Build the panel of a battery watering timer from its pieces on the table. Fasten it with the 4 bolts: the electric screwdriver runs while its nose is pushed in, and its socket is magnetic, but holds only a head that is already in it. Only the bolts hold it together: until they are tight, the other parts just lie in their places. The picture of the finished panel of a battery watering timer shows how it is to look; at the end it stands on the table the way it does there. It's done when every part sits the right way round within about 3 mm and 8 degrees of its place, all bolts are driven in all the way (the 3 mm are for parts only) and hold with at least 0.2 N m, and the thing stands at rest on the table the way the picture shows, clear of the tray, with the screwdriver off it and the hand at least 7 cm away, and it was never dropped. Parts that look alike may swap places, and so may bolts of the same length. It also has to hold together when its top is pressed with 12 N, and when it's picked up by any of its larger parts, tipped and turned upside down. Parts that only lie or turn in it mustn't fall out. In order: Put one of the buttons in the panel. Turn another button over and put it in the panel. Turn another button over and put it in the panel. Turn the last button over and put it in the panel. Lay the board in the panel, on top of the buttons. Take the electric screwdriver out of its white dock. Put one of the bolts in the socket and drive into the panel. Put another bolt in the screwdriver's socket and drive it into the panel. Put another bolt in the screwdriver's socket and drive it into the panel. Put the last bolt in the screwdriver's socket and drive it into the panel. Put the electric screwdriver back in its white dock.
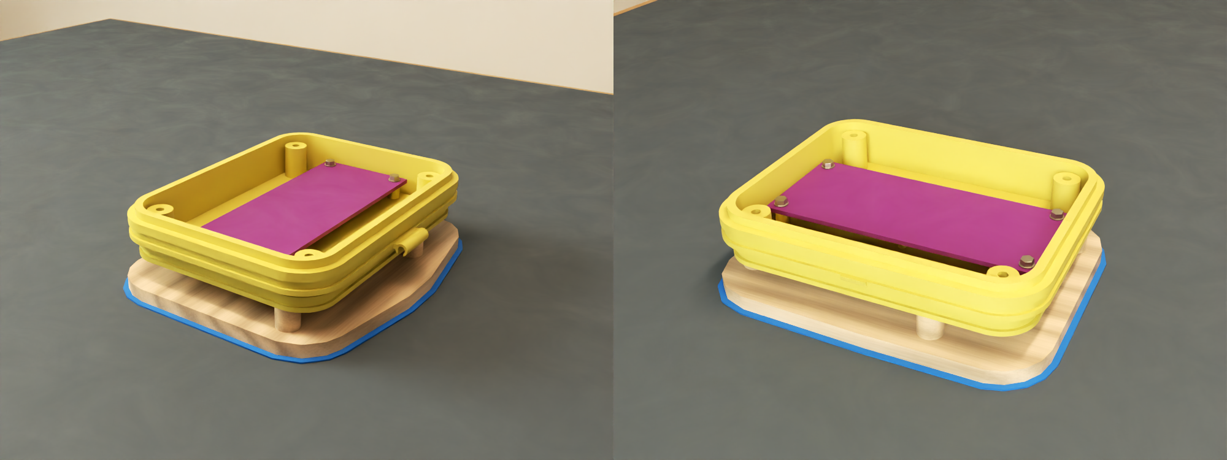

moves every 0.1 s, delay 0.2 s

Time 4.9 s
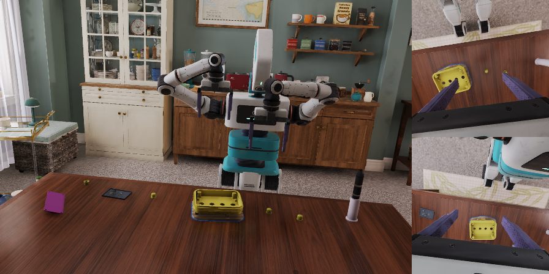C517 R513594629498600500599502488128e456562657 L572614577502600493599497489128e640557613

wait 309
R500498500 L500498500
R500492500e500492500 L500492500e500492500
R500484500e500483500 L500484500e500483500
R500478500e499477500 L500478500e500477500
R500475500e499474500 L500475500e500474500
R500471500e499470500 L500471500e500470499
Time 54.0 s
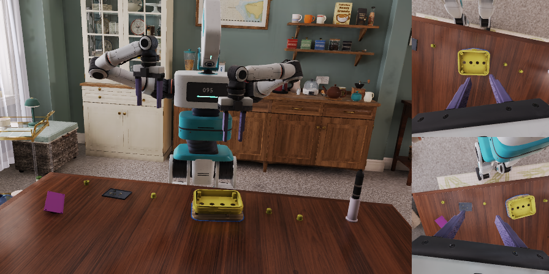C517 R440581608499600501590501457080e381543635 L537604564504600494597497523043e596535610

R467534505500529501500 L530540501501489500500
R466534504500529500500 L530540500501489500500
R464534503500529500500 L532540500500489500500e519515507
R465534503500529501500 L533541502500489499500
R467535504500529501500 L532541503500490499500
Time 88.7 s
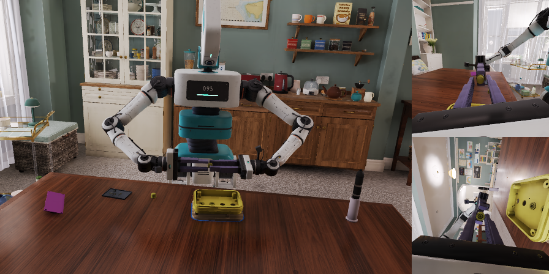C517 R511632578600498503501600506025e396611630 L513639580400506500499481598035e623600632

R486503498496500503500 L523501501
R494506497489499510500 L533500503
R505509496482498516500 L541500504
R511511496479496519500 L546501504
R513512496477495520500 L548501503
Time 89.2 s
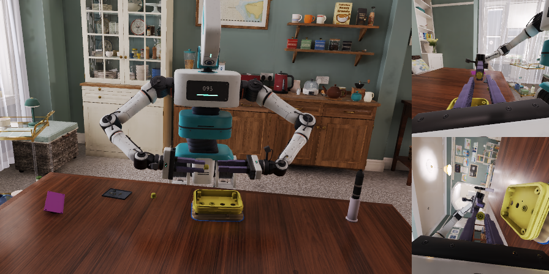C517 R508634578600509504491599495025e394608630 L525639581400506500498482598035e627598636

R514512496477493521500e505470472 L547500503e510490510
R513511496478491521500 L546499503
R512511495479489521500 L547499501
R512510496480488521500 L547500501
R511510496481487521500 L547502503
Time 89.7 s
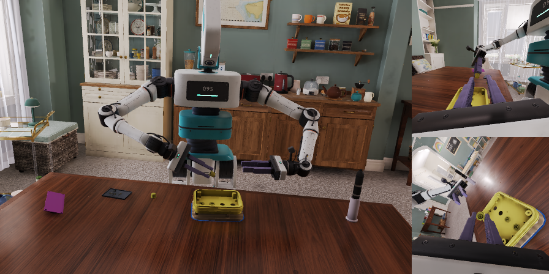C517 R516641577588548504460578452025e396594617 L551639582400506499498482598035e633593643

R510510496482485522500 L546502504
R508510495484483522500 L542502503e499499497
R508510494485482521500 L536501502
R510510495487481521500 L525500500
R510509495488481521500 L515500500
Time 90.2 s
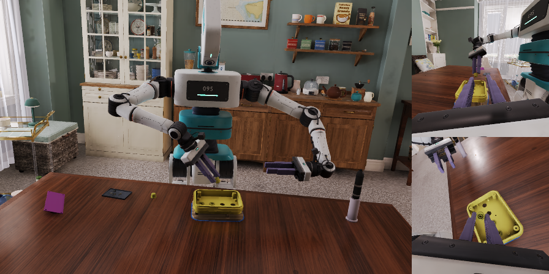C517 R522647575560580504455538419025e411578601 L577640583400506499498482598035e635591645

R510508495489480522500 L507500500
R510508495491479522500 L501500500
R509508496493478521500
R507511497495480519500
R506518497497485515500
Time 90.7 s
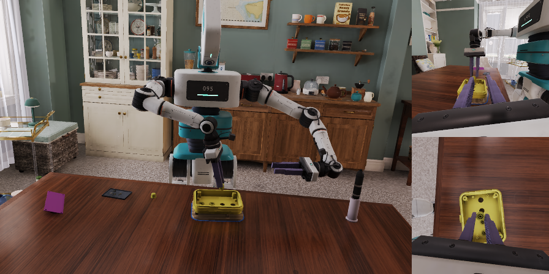C517 R527653573521598503483507402025e440569592 L582640583400506500499482598035e634592644

R505522498499491509500
R503519500499496504500
R501513500
R500506500
hold
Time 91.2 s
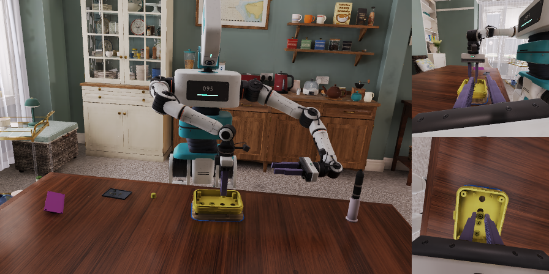C517 R529663572500600502502502400025e461572593 L582640583400506500499482598035e634592644

hold
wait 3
R500503500
R500511500
R500516500
R500515500
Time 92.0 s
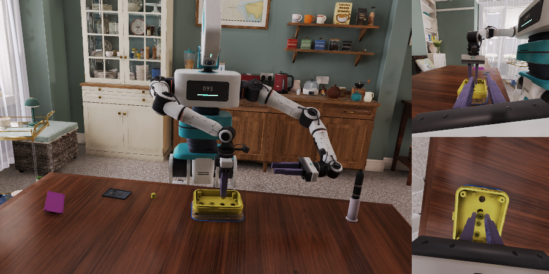C517 R529664572500600501502501400025e461573593 L582640583400506500499482598035e634592644

R499512500
R500510500500499500500
R500510500
R500510500
R501508500500500500514
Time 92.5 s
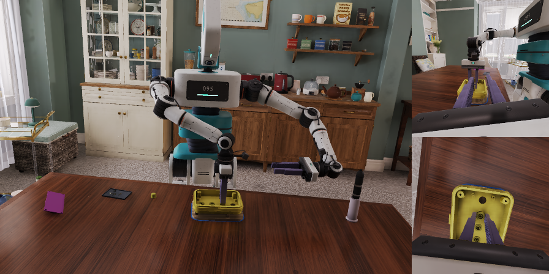C517 R529671572500600502502502400025e463577594 L582640583400506500499482598035e634592644

R500503500500500500505
hold
R500500500
hold
hold
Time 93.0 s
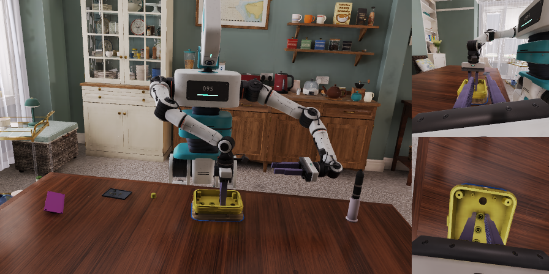C517 R529675572500600502503502400028e463579594 L582640583400506500499482598035e634592644

hold
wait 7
R500495500
R500486500
R500475500
R500465501
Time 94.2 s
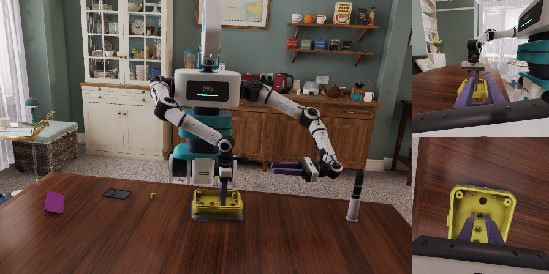C517 R529673572500600502503502400030e463579594 L582640583400506500499482598035e634592644

R494462503500500500512
R482466506
R469476508
R461489510e461483497
R456500512
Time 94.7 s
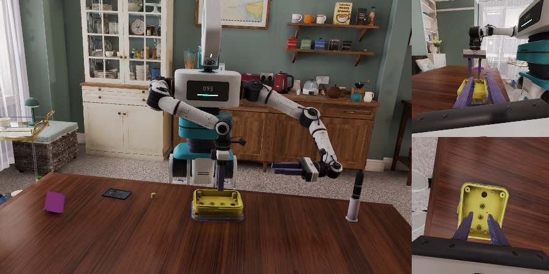C517 R523655574501600501503501400042e456568592 L582640583400506500499482598035e634592644

R453505513
R453507513
R453506513
R453506513
R453507512
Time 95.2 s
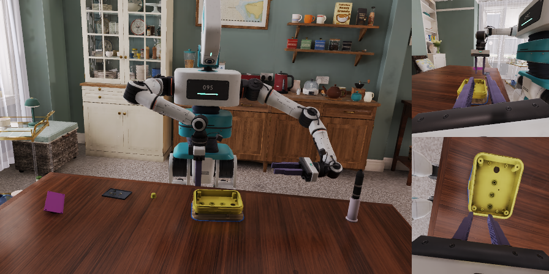C517 R499656581501600501503501400042e431562593 L582640583400506500499482598035e633592643

R454507512
R455506513
R456504513e463496521
R456503513
R458504512
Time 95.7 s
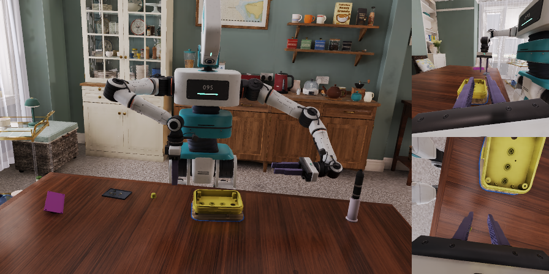C517 R473659589501600501503501400042e408562602 L582640583400506500499482598035e633592643

R460509513
R467516512
R478521508
R488522504
R495520502
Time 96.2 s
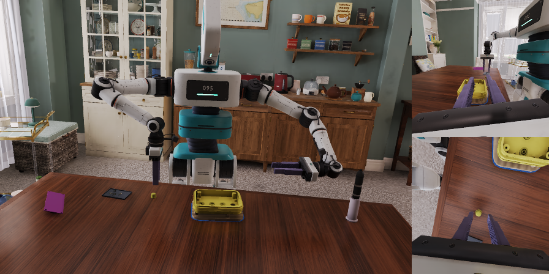C517 R453664596501600501503501400042e390563616 L582640583400506500499482598035e634592644

R498514501
R500506501
hold
hold
hold
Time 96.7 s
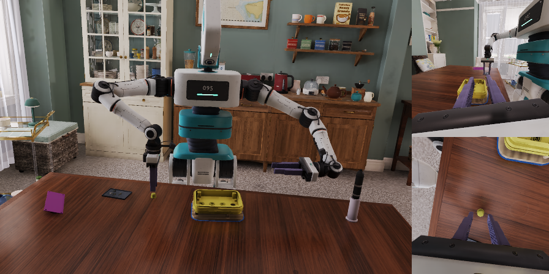C517 R451672597500600502503502400042e389567616 L582640583400506500499482598035e634592644

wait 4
R500502499
R500508499
R500514500
R500514501
R500512500
R500511499
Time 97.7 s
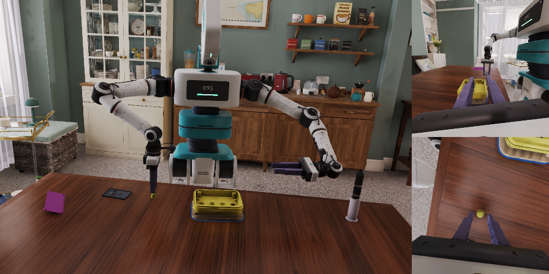C517 R451675596500600502503502400042e390569616 L582640583400506500499482598035e634592644

R501510500
R501505500
hold
hold
R500500500500500500474
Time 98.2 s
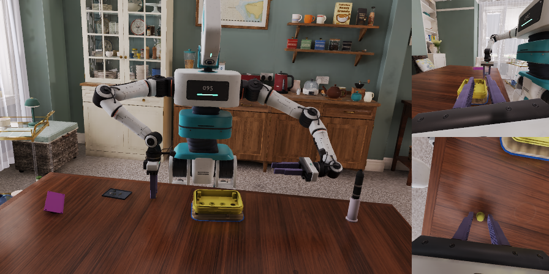C517 R451680596500600502503502400042e391572614 L582640583400506500499482598035e634592644

hold
hold
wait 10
R500499500 L499500500500500500506
R500491500 L491500499502500500500
R500480499 L481500499504500501500
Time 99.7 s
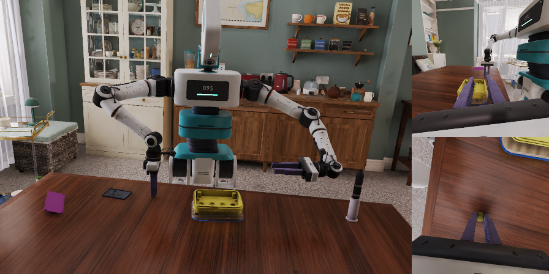C517 R451680596500600502503502400020e391572614 L582640583400506500499482598035e634592644

R502470498500502498500 L471499499506500501500
R505465499501505496500 L464499499508500500500
R512468497502512490500 L459498498510500500500
R519475495504518484500 L456498496510500501500
R524482494506522480500 L454499495510500501500e498500492
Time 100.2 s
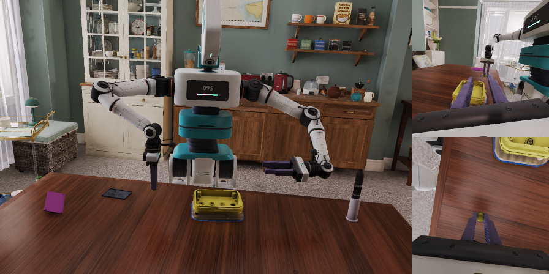C517 R452668596504600501499502400020e388566618 L570639583400505501499473596041e634591645

R527487493507523479500e489504516 L454500496510500500500
R527488493508522479500 L454501497510500500500e494504491
R525488493510522479500e492506512 L454501498510499500500
R524488494512521479500 L454501499511500500500
R525486493513520479500 L455498498510500501500
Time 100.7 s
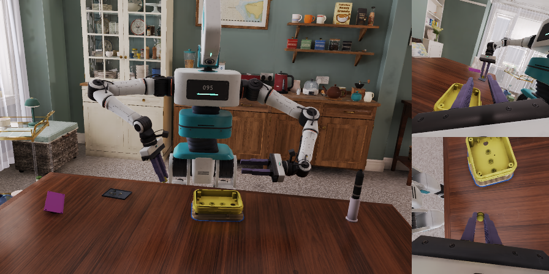C517 R466657592539592504464519409020e381568627 L545638582400504502500455589041e632592640

R525487493515519479500 L460500498509500501500
R525486493517518479500 L466499497508499500500
R525486494519516480500 L474499497506499500500
R524486494519514480500 L482500499504500500500
R523486494520513480500 L491501500
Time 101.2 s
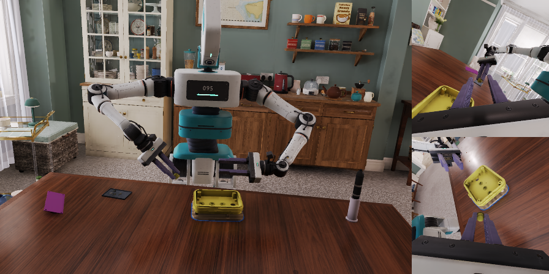C517 R480649587573568504449559437020e379574631 L522638582400503502500439579041e626597634

R523485494522512479500
R523484494523510479500
R523483493523509480500
R523483493523507480500
R522484494523504481500
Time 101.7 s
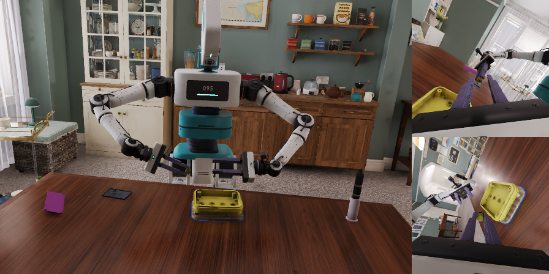C517 R492640582594533505469593479020e383585629 L516638582400503503500436577041e624598632

R523487495519502485500e516519489
R524491497513501490500 Le501498497
R522496499507501494500
R517500500
R510501501
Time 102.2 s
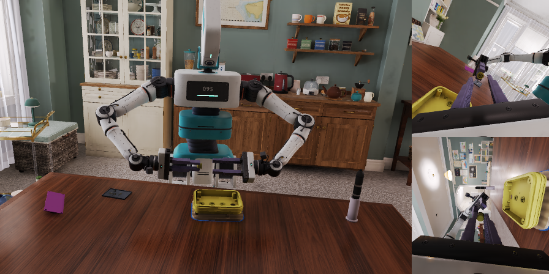C517 R503633578600500504499599517021e391597623 L517638582400503503500436577041e625598632

hold
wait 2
R500500500
hold
L499500499502500500500
L497499499509500501500
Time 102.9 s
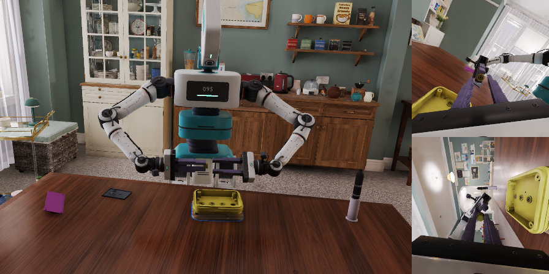C517 R508633578600498503501598519020e394599622 L517638582400503503500436577041e625597632

L494498498516500501500
L493499498521500501500
L492499498521500501500
L491500499514500501500
L490499499506500500480
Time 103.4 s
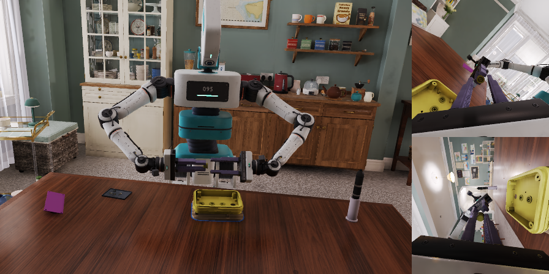C517 R508633578600498503501598519020e394599622 L514637582400501503501418558041e623597630

hold
hold
hold
L500500500
hold
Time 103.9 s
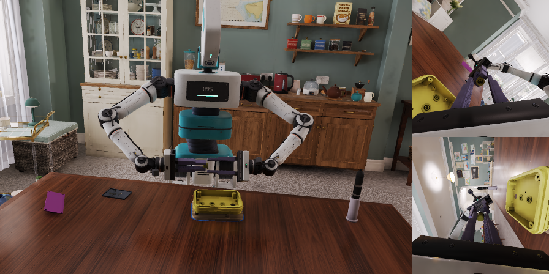C517 R508633578600498503501598519020e394599622 L511636582400501503501414550033e622596628

hold
L500500500500500500496
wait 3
R500500500500500500515
hold
hold
L500500500
hold
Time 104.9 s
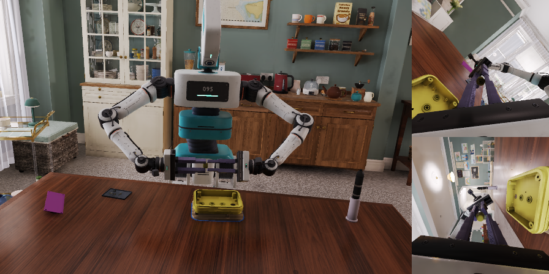C517 R508633578600498503501598519035e394599622 L511636582400501503501414550025e622596628

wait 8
R496500499 L504500500
R486500499 L513500501499500500500
R475500498500500501540 L519502500496500495500
R463502498499500503540 L518508498491501486500
R456504498498500506540 L514512496487503477500
R452507496496499511540 L512514495486504473500e506460491
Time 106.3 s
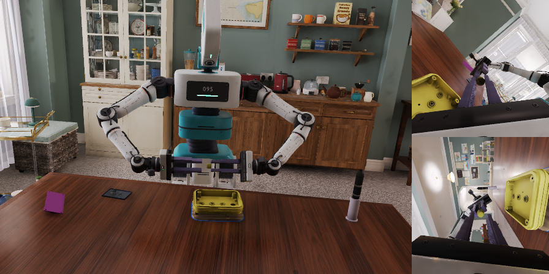C517 R502633577600499503501598519035e391598624 L516637582400504503498415553025e625595630

R451507495494499514540 L512515494485506472500
R451509495494499516520 L512515494485508472500
R450510497495498516500 L512514495486509471500
R448509496495498516500 L513513495487510471500
R447509495494498516500 L514512494488512471500
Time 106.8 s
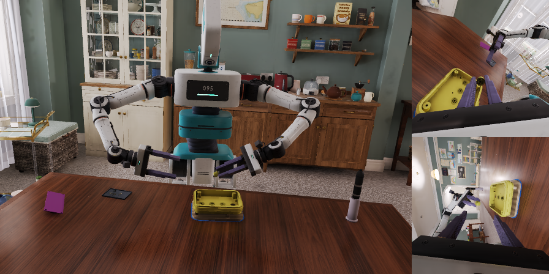C517 R477636576598521503479597511090e381586632 L524645579414550504469442575025e627575625

R447509495494498516500 L515512494489514471500e469456477
R446509495495497516500e493485508 L515512494491515472500e468468479
R446509496495497516500 L515512495493516472500e468480480
R448507497495497516500 L516511494494517472500e468489480
R447507498496496516500 L517511494496517472500e468498480
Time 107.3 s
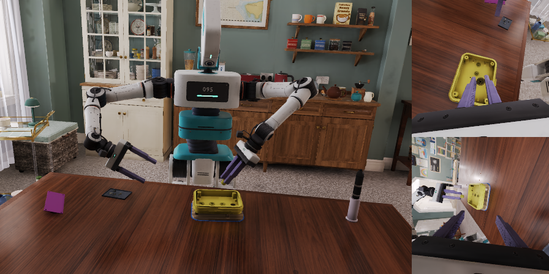C517 R448642574587550503450587500092e375577639 L533651575453588504469479593025e613552614

R447506496496496516500 L515513495497516474500e468505481
R447508495495496517500 L512519496499513480500
R447508495496496517500 L509523498500509487500e480515487
R447507496496496516500 L505520499500504493500e492518493
R448507498496496516500 L501515500
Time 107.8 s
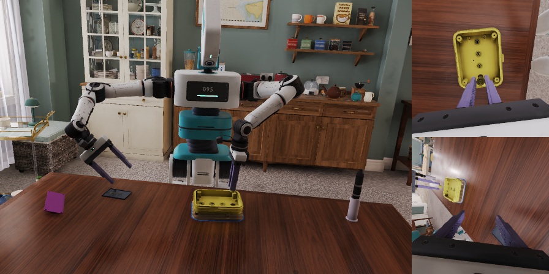C517 R419646573567574502427567489092e373572643 L542657570500600504493496600025e596551604

R445507497497496517500 L500507501
R444506494497495517500 L500501500
R446506494497495516500
R447505495497495516500
R447503496498495517500
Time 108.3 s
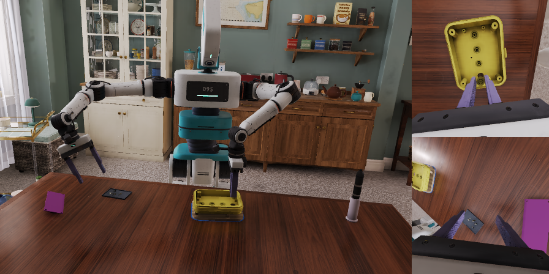C517 R389650572541591502411541479092e374570642 L543663570507600504496497600025e594556602

R448504496498495517500e503496493
R451509496498495516500 Le501500500
R457516496499496514500e504502491
R469523497499497510500
R482523498499498506500
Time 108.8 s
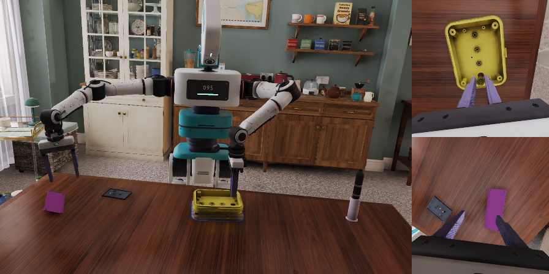C517 R360654570512599501405512470092e375570639 L543663570506600504496497600025e594556601

R491523502 L500499500500501500500
R497516501
R499508500
hold
hold
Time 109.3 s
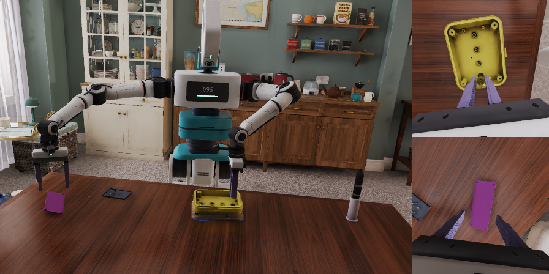C517 R351666571502600501406502467092e377574635 L543663570506600504497497600025e594557602

hold
hold
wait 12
R503505500 L499505500500499500500
R506512501 L497513501500498500500
R508516501 L497516501
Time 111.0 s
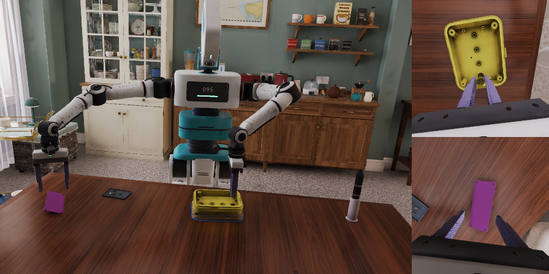C517 R351666570502600500406502467092e377574635 L543663570506600504497497600025e594557602

R508517502 L498514501
R506513502 L499512500
R503508501 L500511500
R502506500 L500510500
R501506500 L499511500500500500514
